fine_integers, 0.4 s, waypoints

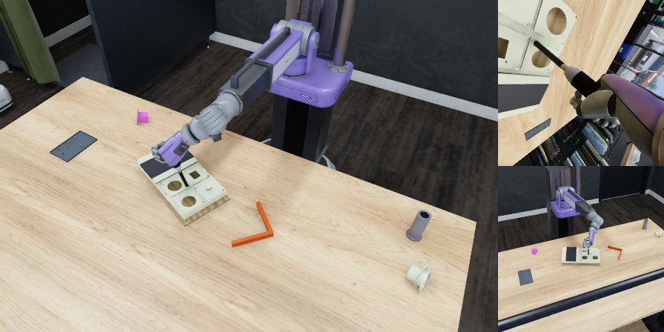R 774 -134 186, -11 -91 -39, 87 10 -48, 0, tips 36 65 102, 19 31 74, 5 29 74, -8 26 70, -18 29 64. Base. Camera 1429 524 1021, -63 -33 -71, -47 88 1
77426,-13419,18594,12359,19148,-13557,0,3615,6529,10212,1911,3144,7363,518,2861,7440,-760,2585,6973,-1815,2875,6440,0,0,0

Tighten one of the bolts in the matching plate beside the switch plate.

77357,-13451,18422,12380,19195,-13514,0,3410,6866,10048,1923,3242,5666,520,2851,7425,-793,2570,6851,-1520,2946,6151,0,2,0
